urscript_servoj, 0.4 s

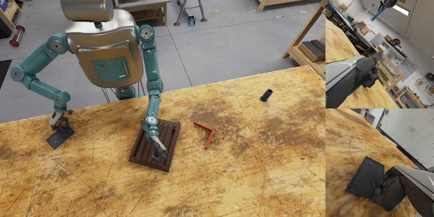R joints 31 67 -57 129 16 -94 125, 396 -363 8, 13 7 -99, 46 -89 0, 3, tips 17 34 106, 18 60 108, 6 44 74. L joints 47 4 -16 67 -55 -20 155, 776 182 235, 85 -53 6, -52 -85 -5, 0, tips 65 -95 80, 22 -33 68, 5 -29 64. Torso joints 254. Base. Camera 965 223 961, -54 6 -84, 14 99 -3
servoj([0.5389, 1.1642, -0.9913, 2.2499, 0.2799, -1.6333, 2.1895]) # right
rq_move(248) # right
set_thumb([0.017, 0.034, 0.106]) # right
set_index([0.018, 0.060, 0.108]) # right
set_middle([0.006, 0.044, 0.074]) # right
servoj([0.8267, 0.0730, -0.2820, 1.1718, -0.9612, -0.3492, 2.7087]) # left
rq_move(255) # left
set_thumb([0.065, -0.095, 0.080]) # left
set_index([0.022, -0.033, 0.068]) # left
set_middle([0.005, -0.029, 0.064]) # left
set_torso([0.254])
set_base([0.000, 0.000, 0.0000])

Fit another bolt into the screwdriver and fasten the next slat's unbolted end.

rq_move(247) # right
set_middle([0.006, 0.043, 0.074]) # right
servoj([0.8197, 0.0622, -0.2836, 1.1855, -0.9811, -0.3546, 2.6989]) # left
set_thumb([0.065, -0.096, 0.080]) # left
set_index([0.022, -0.036, 0.062]) # left
set_middle([0.005, -0.034, 0.058]) # left
